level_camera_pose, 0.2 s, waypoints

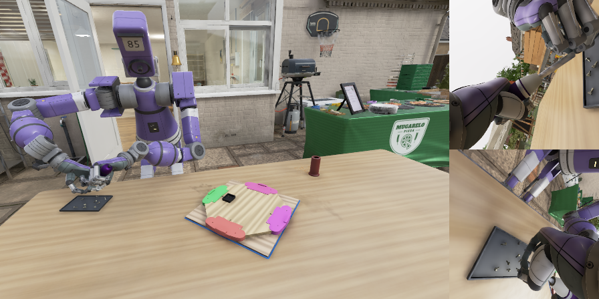R -541 419 662, 41 72 -56, 52 32 79, 0, tips 18 39 106, 20 52 108, 6 44 67, -10 41 59. L -431 359 578, 10 56 -83, 70 55 45, 0, tips 36 -65 102, 20 -36 71, 6 -35 70, -9 -31 65. Base. Camera 464, -1 36 93, 100 3 0
R365605416541572444552532579000t500500500i500500500m500500500r500500500 L392590395510556417570555545000t500500500i500500500m500500500r500500500 B500500500

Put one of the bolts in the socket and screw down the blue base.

R363606416541572444552532579000t499503499i499498498m500500501 L392590395510556418570555545000t498492495i503493484m499490485r499487489
